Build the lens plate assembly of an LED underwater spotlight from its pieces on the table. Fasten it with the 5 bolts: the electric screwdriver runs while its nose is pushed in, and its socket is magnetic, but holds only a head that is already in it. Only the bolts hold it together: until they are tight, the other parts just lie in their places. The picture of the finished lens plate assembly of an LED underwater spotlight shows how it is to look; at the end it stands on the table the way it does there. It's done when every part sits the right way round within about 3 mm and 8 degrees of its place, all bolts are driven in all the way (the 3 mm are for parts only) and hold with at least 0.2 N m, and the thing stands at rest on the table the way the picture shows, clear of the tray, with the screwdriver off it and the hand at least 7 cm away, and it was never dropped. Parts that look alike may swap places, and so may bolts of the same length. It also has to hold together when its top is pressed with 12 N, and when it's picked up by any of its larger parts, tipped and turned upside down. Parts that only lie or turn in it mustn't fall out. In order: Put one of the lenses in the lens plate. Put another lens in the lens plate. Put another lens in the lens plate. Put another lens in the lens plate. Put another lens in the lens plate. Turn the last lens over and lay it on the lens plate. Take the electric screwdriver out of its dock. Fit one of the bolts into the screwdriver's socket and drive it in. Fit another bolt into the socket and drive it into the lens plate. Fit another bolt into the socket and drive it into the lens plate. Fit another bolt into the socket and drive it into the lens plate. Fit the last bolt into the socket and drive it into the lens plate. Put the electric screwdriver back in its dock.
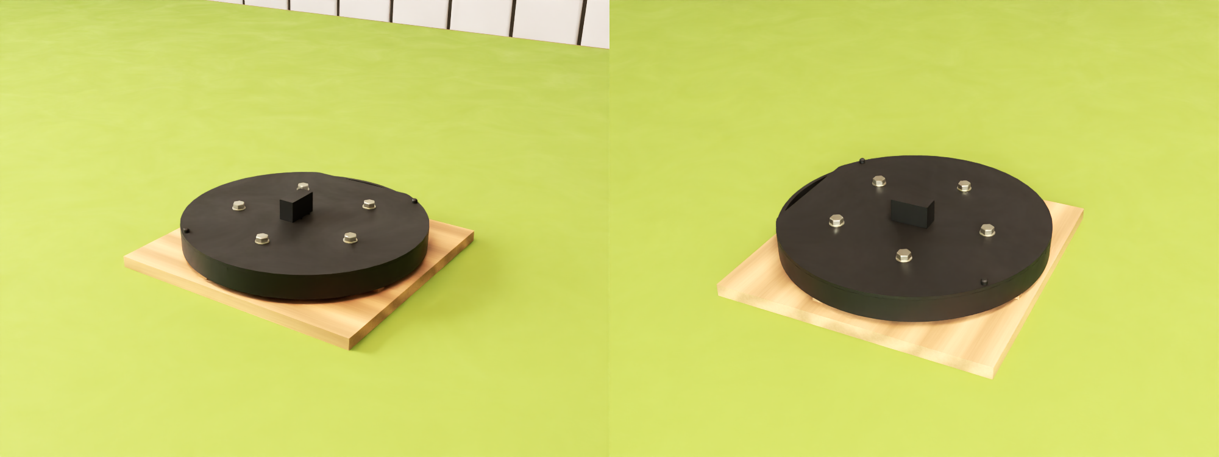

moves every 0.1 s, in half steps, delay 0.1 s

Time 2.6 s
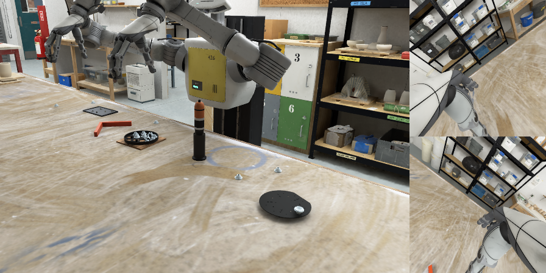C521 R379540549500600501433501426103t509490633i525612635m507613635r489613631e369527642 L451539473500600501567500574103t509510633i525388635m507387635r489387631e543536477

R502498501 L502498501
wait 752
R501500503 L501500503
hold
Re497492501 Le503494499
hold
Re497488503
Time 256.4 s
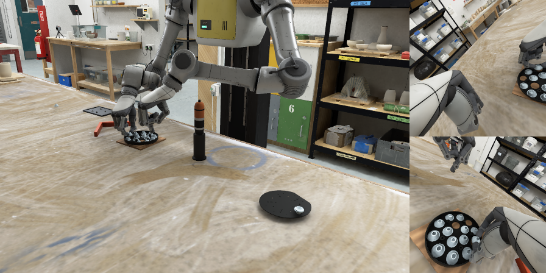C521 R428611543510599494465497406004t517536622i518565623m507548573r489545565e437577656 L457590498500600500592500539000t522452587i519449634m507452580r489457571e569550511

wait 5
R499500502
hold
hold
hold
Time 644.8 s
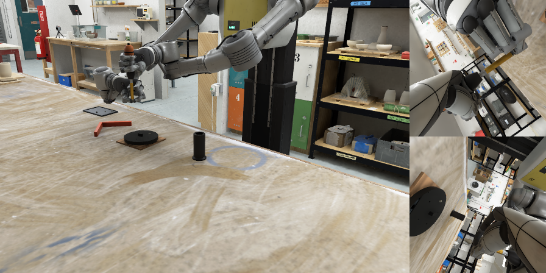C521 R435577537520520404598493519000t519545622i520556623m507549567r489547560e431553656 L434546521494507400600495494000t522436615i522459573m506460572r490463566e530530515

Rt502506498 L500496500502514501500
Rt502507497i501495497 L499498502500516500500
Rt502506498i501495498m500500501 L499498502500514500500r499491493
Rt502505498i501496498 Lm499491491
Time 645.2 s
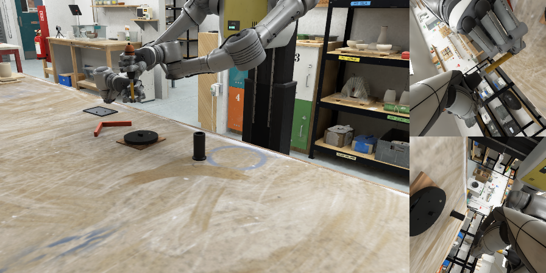C521 R435577537520520404598493519000t519545622i520556623m507549567r489547560e431553656 L433546521484507402599495484000t522436615i522459573m506460572r490463566e533528512

R502496501t502505498m500499502r500499501 L504498500502496501500
Rt502504498m500499502r500499502 L506498500500488500500
Rt502504498m500499502 L506498500
Rt500505498i500495497m500500502 Lm500491491
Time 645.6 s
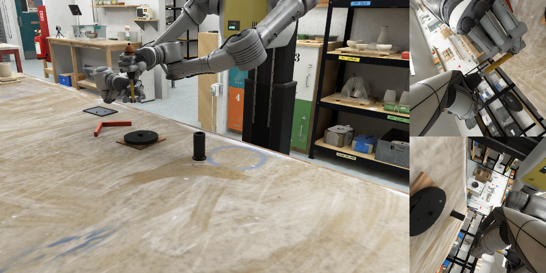C521 R435577537520520404598493519000t519545622i520556624m507548570r489546562e431553656 L434546521488507401599495487000t522436615i522459573m505460572r490463566e532529513

Ri501494497m500501500
Rt500506498i501493497m500501499r500500499
Rm500501498
Rr499501498
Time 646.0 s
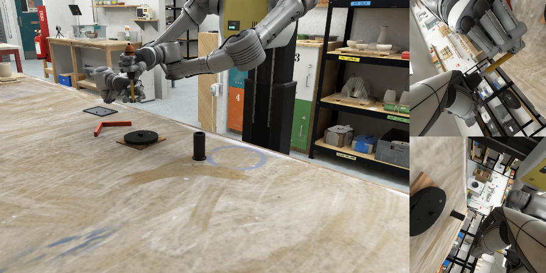C521 R435577537520520404598493519000t519545622i520556624m507548570r489546562e431553656 L434546521488507401599495487000t522436615i522459573m506460572r490463566e532529513

Rt501507497 L504496502
Rt501507497m500500499 L504494502
Rt501507497 L504490502
Rt501507497 L504488502502500501500
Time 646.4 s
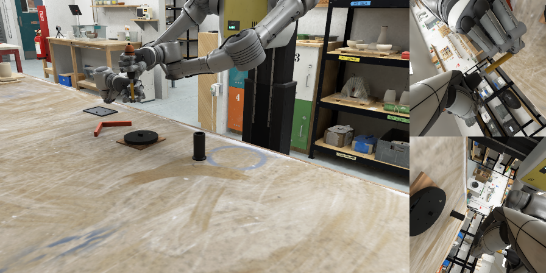C521 R435577537520520404598493519000t519545622i520556624m507549568r488547560e431553656 L434546521488507401599495487000t522436615i522459573m506460572r490463566e532529513

Rt501507497 L502484501
Rt501507497 L502484501m501491491
Rt501507497 L503484499e494488498
Rt501507497 L504486500
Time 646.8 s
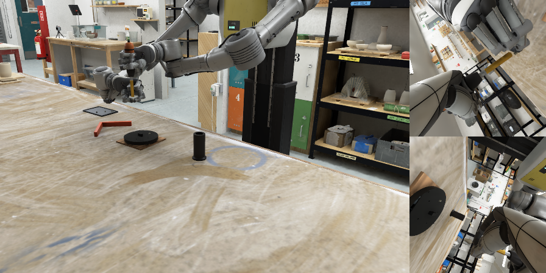C521 R435577537520520404598493519000t519545622i520556624m507549568r488547560e431553656 L434543521488507401599495487000t522436615i522459573m506460572r490463566e531528513

Rt501507497 L504488500m500491491
Rt501507497 L504492502
Rt501507497 L502494501
Rt501507497 Lr499492493
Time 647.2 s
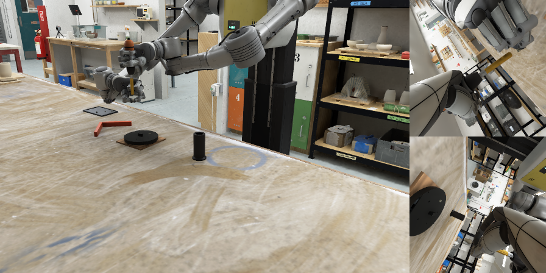C521 R435577537520520404598493519000t519545622i520556624m507549568r488547560e431553656 L434542521488507401599495487000t522436615i522459573m506460572r490463566e531527513

Rt501507497
Rt501507497
Rt501507497
Rt501507497
Rt501507497
Rt501507497
Rt501507497
Rt501507497 Lm499491491
Rt501507497
Rt501507497
Rt501507497
Rt501507497 Lm500491491
Rt501507497
Rt501507497
Rt501507497 L504498500500498500500
Rt501507497 L506498500500494500500
Rt501507497 L509502499502490501500
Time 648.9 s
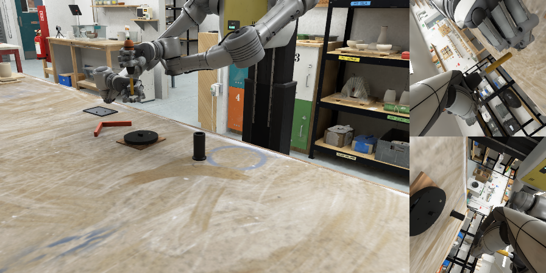C521 R435577537520520404598493519000t519545622i520556624m507549568r488547560e431553656 L434542521490507401599495489000t522436615i522459573m506460572r490463566e531527513

Rt501507497 L512504498502488501500
Rt501507497 L513504499502486501500
Rt501507497 L511502500500488500500
Rt501507497 L508500501500490500500
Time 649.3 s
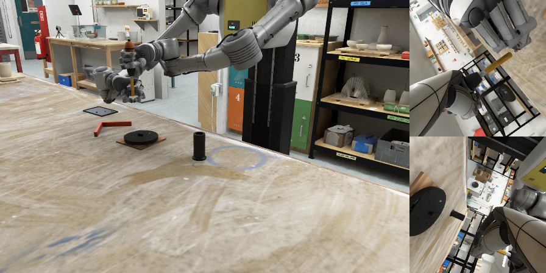C521 R435577537520520404598493519000t519545622i520556624m507549568r488547560e431553656 L436543520498507400600495498000t522436615i522459573m506460572r490463566e529529516

Rt501507497 L506500500m501491491
Rt501507497
Rt501507497
Rt501507497
Rt501507497 Lm500491491
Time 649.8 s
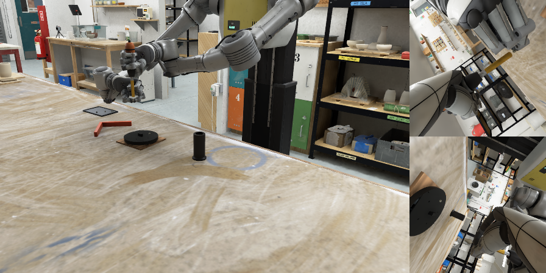C521 R435577537520520404598493519000t519545622i520556624m507549568r488547560e431553656 L436544520501507400600495500000t522436615i521459573m506460572r490463566e529530517

Rt501507497
Rt501507497
Rt501507497
Rt501507497
Rt501507497
Rt501507497
Rt501507497
Rt501507497 Li500492487
Rt501507497
Rt501507497 L502500501502500501500m499491491
Rt501507497 L502502501
Rt501507497 L502504501
Rt501507497 L504504502
Rt501507497 L504504502i501492487
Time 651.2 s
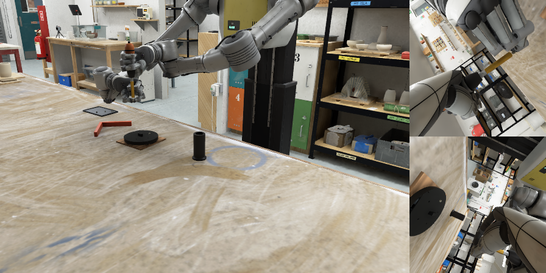C521 R435577537520520404598493519000t519545622i520556624m507549568r488547560e431553656 L436545520501507400600495501000t522436615i521459573m505460572r490463566e529530517

Rt501507497 Lm500491491
Rt501507497 L503500499
Rt501507497 L504500500
Rt501507497 L504500500
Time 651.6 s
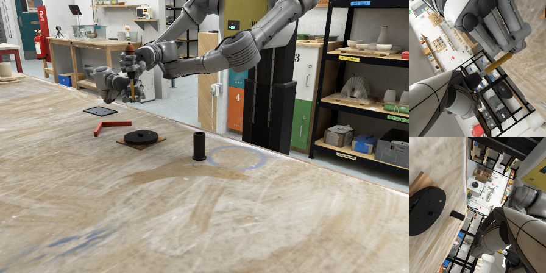C521 R435577537520520404598493519000t519545622i520556624m507549568r488547560e431553656 L436546520501507400600495500000t522436615i522459573m506460572r490463566e529531518

Rt501507497
Rt501507497 L506498500502498501500m501491491
Rt501507497
Rt501507497 L506498502500496500500
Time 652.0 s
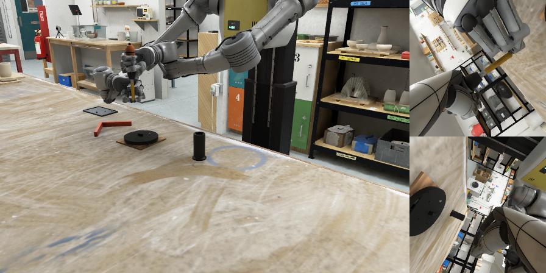C521 R435577537520520404598493519000t519545622i520556624m507549568r488547560e431553656 L437546520502507400600495501000t522436615i522459573m506460572r490463566e529531518

Rt501507497 L505498504500494500500
Rt501507497 L505500504503494499500
Rt501507497 L504498502503494499500
Rt501507497 L504498500500494500500m500491491
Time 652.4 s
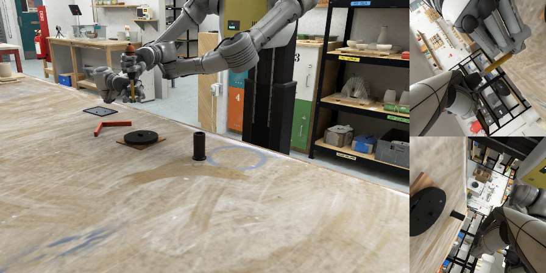C521 R435577538520520404598493519000t519545622i520556624m507549568r488547560e431553656 L437546521506507400600495506000t522436615i522459573m506460572r490463566e527532520

Rt501507497 L507498499500494500500
Rt501507497 L507498499502494501500
Rt501507497 L509496499502494501500
Rt501507497 L508496501
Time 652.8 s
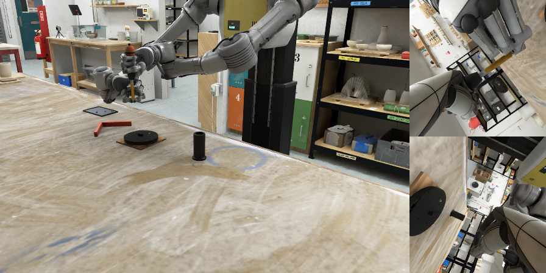C521 R435577537520520404598493519000t519546622i520556624m507549568r488547560e431553656 L438546520511507401599495510000t522436615i522459573m506460572r490463566e527533521

Rt501507497 L507496503500498500500
Rt500504499i501495497m500500501r500500501 L503496503
Rm500499503r501499502 L500498504501504498500m499491491
Rt500505499i501494497 L497496503503508499500e501490492
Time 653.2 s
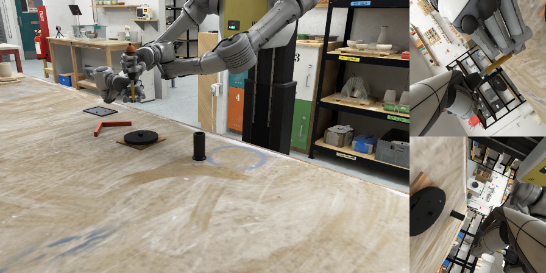C521 R435577538520520404598493519000t519547622i519556624m507548569r489546561e431553656 L438546521511507401599495511000t522436615i522459573m506460572r490463566e526533521

Rt500505498 L496496500503512499500
L496496498502514501500
Rt501506497i502492496m500501499 L496498498502516501500
Rt501506497r500500499 L497498497503518499500
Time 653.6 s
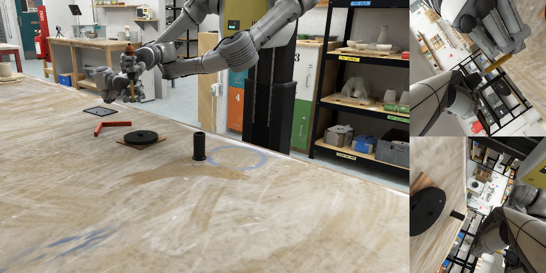C521 R435577538520520404598493519000t519547622i520556624m507548570r489546562e431553656 L436546520502506400600495501000t522436615i522459573m505460572r490463566e528531518

Rm500501498 L498498499503520499500m500491491
Rt500503499i500496498m499500500r499500500 L500498500504516500500
Rm500499502r500499502 L502496501504510502500
Rt500504499m500499504r500499503 L502496501502502501500
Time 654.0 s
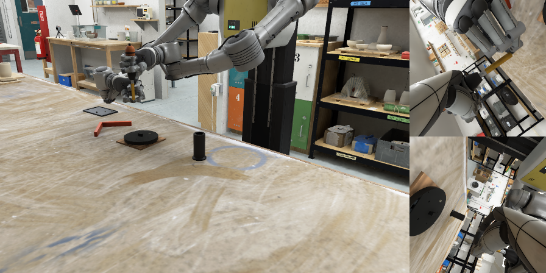C521 R435577537520520404598493519000t519546622i520555624m507548570r489545562e431553656 L435546520491507401599495490000t522436615i522459573m506460572r490463566e532530514

Rr500499503 L505496504502496501500
Rm500500503 L507496503502486501500m501491491
L510498502502482501500
Rr500500501 L508498501
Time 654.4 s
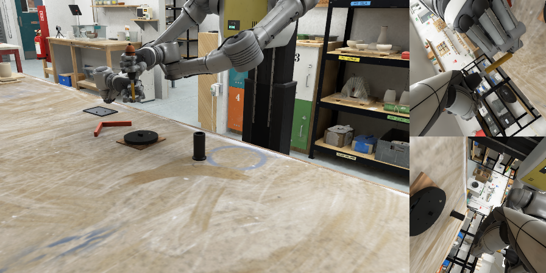C521 R435577538520520404598493519000t519546622i520555624m507547574r489544565e431553656 L436546520498507400600495498000t522436615i522459573m506460572r490463566e530531517

L506498502502494501500
Rm500500501r500500501
Rt500503499
Rr500500501
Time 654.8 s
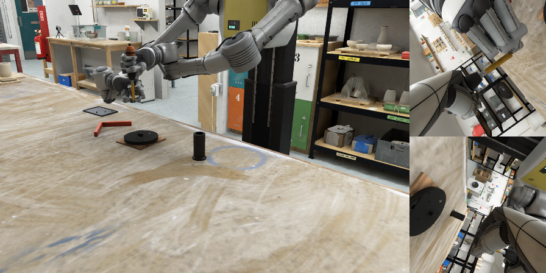C521 R435577538520520404598493519000t519546622i520555624m507547574r489544566e431553656 L436546520501506400600495500000t522436615i522459573m506460572r490463566e529531518

L502496501
Rt500504499 L502496501504500502500m500491491
R504498500 L504494502
L504490502e495492496
L504486502
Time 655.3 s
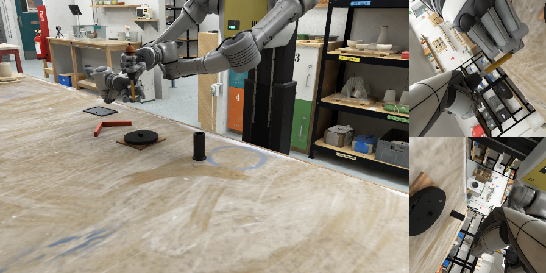C521 R435577538520520404598493519000t519546622i520555624m507547575r489544567e431553656 L436546520500507400600495500000t522436615i522459573m506460572r490463566e529531517

Rt500503499 L504486502
Ri500497498m500500501 L504484502
L504484500
L503484499
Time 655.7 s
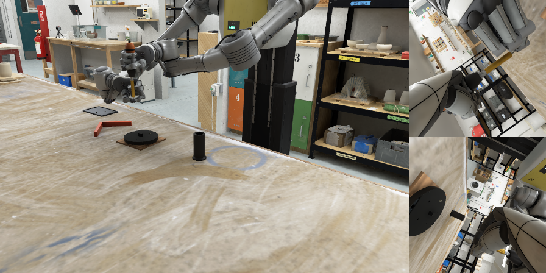C521 R435577537520520404598493519000t519546622i520556624m507547575r489544567e431553656 L436543520500507400600495500000t522436615i522459573m506460572r490463566e528529517

Rt500504499i501495498 L503488499
Rt500504498m499500499 L503490499m499491492
Rr500500499
Rt500503499i500497498m499500500r500499500
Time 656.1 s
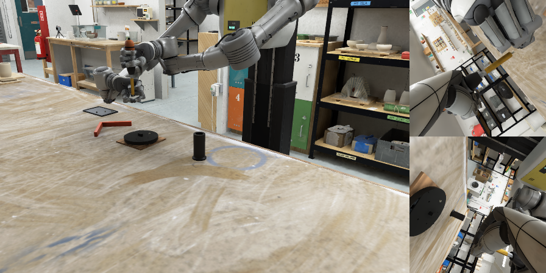C521 R435577537520520404598493519000t519546622i520555624m507547575r489544567e431553656 L436542520501508400600495500000t522436615i522459573m505460573r490463566e528529516

Rm500500501r500500501
Ri500496498
Ri501496498 Lm500491491
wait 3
Rm500500501
Lm501491491
hold
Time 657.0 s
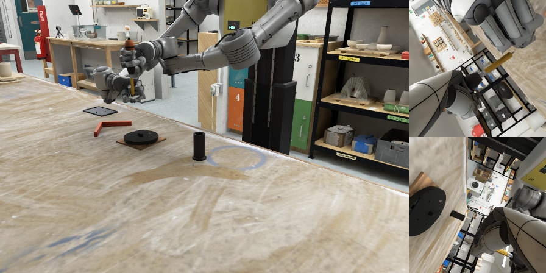C521 R435577537520520404598493519000t519546622i520556624m507547576r489544568e431553656 L436542520501508400600495500000t522436615i522459573m506460572r490463566e528529516

hold
hold
hold
Lr500492492
hold
Lm500491491
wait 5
Lr499491493
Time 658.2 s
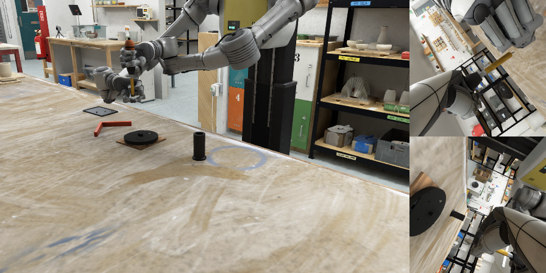C521 R435577537520520404598493519000t519546622i520556624m507547576r489544568e431553656 L436542520501508400600495500000t522436615i522459573m506460572r490463566e528529516

Lm499490492
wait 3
Lm500491491
hold
Lr499492493
hold
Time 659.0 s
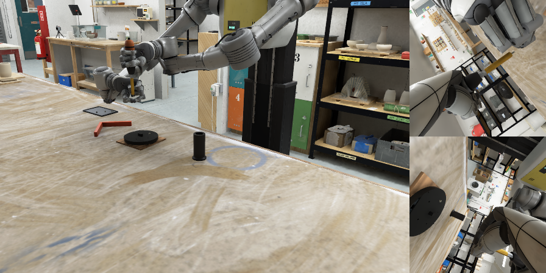C521 R435577537520520404598493519000t519546622i520556624m507547576r489544568e431553656 L436542520501508400600495500000t522436615i522459573m506460572r490463566e528529516

hold
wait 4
Li501492487m501491491
hold
hold
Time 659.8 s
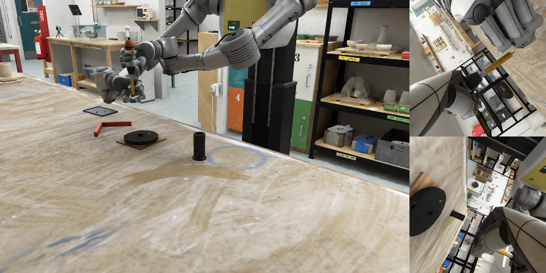C521 R435577537520520404598493519000t519546622i520556624m507547576r489544568e431553656 L436542520501508400600495500000t522436615i522459573m506460572r490463566e528529516

hold
hold
Lm500491491
hold
hold
Lr499492492
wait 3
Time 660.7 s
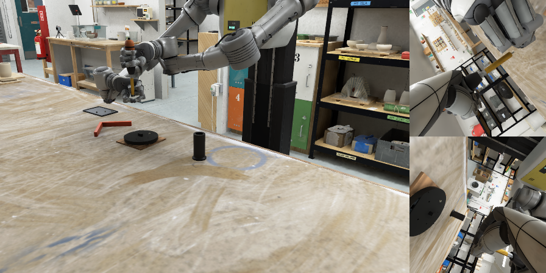C521 R435577537520520404598493519000t519546622i520556624m507547576r489544568e431553656 L436542520501508400600495500000t522436615i522459573m506460572r490463566e528529516

hold
hold
hold
Lm499491491
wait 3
Lr499491493
hold
hold
Lm500491491
Lr500492493
hold
hold
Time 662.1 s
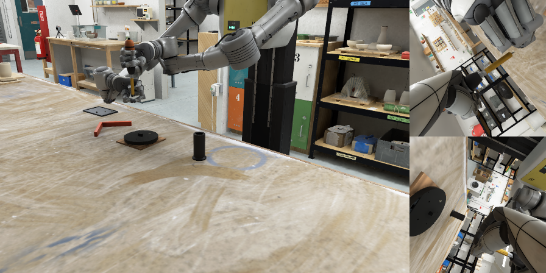C521 R435577537520520404598493519000t519546622i520556624m507547576r489544568e431553656 L436542520501508400600495500000t522436615i522459573m506460572r490463566e528529516

Lm501491491
hold
Li500492487
hold
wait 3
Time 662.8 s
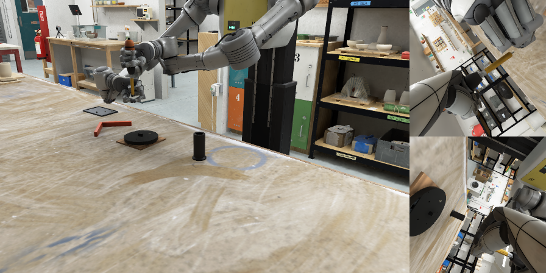C521 R435577537520520404598493519000t519546622i520556624m507547576r489544568e431553656 L436542520501508400600495500000t522436615i521459573m506460572r490463566e528529516

hold
Lm500491491r499492493
hold
Li501492487
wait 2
Lm499490492
hold
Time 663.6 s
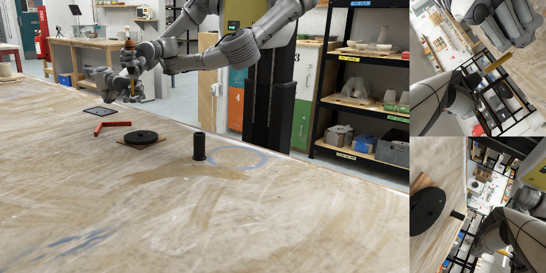C521 R435577537520520404598493519000t519546622i520556624m507547576r489544568e431553656 L436542520501508400600495500000t522436615i522459573m506460573r490463566e528529516

hold
hold
Lm500491491
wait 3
R503496503t500502499i500497498
R502494512t500499499i500500499m500500502r500499502
R499490523t499494500i499505500r500499503
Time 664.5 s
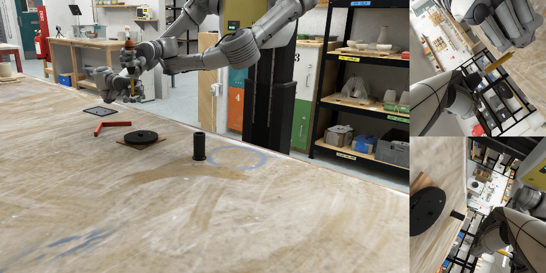C521 R435577538520520404598493519000t519546622i520556624m507547576r489544568e431553657 L436542520501508400600495500000t522436615i522459573m506460572r490463566e528529516

R495486537t499493500i499507500m500500502r500499503 Lm501491491
R490480539501504498500t499494500m500500502
R484474524498514495500m500500502
R478468500496524490500 Lr499492492
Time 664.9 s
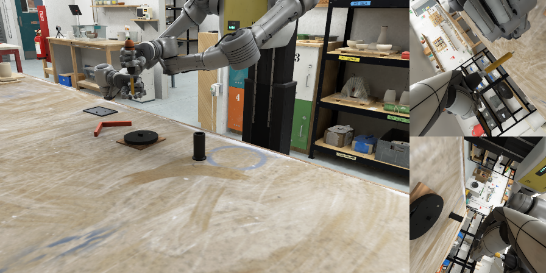C521 R433574545518521404598492517000t518539622i519562624m507547579r489543571e430552665 L436542520501507400600495500000t522436615i522459573m506460572r490463566e528529516

R474466478495530487500
R473468465495532487500
R473470461495534485500 Lm500491491
R472470464496534483500
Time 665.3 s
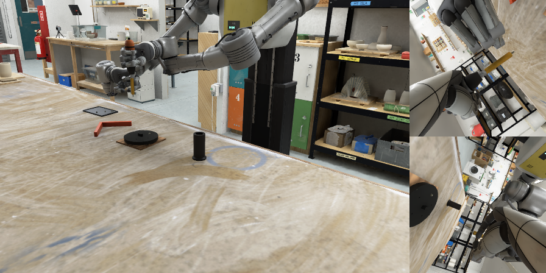C521 R426568540499517401599483496000t518539622i519563624m507547580r489543571e434556666 L436542520501508400600495500000t522436615i522459573m506460572r490463566e528529516

R469472472496534483500
R466476477497534481500
R465480479498534480500
R465482481498534480500
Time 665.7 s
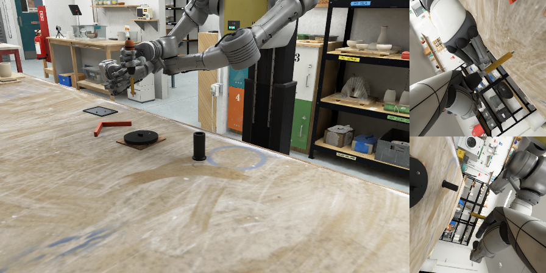C521 R418563534478517404592470474000t518539622i519563624m507547580r489543571e438560665 L436542520501508400600495500000t522436615i522459573m506460572r490463566e528529516

R464486487500532480500
R464488492500532478500
R466490494500532478500 Lm499491491
R465492496500532478500 L504500502r499491493
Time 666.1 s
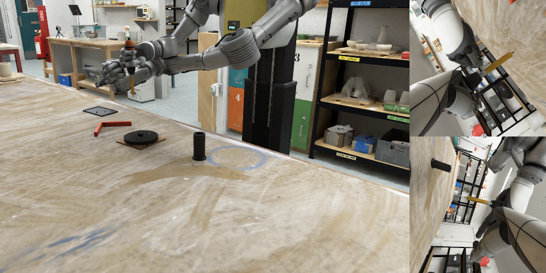C521 R409561531460522411578457454000t518539622i519563624m507547580r489543571e442563665 L436542520501508400600495500000t522436615i522459573m506460572r490463566e528529516

R466496499501530477500 L501508503500504500500
R469500502502530475500 L499520502500508500500
R469504507504530476500 L495532502502512501500
R471506512504528476500 L491544505502518501500
